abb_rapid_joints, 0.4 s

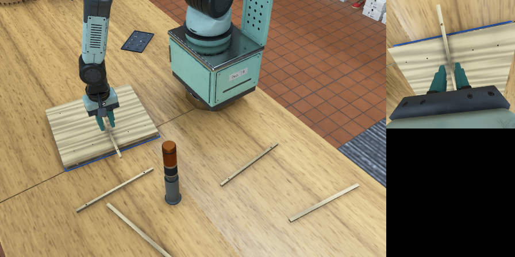R joints -9 48 -9 119 25 14 77, 408 -16 67, 0 0 -100, 99 -14 0, 24. Camera 645 818 912, -39 -57 -73, -82 57 -1
MoveAbsJ [-9.2,48.5,-8.6,118.6,25.4,14.5,76.7], vmax, fine, tool0;
g_MoveTo 23.9;

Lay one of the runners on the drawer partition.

MoveAbsJ [-8.7,49.5,-8.0,118.3,25.6,13.7,76.5], vmax, fine, tool0;
